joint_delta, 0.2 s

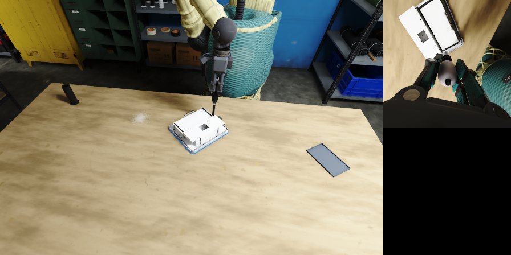R joints 155 10 54 114 -31 -63 134, 514 98 215, 1 -3 -100, -93 -38 0, 32. Torso joints 395. Base. Camera 1216 382 750, -59 -34 -73, -50 87 -1

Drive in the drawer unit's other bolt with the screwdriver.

R503496499500498498502490 B500500500
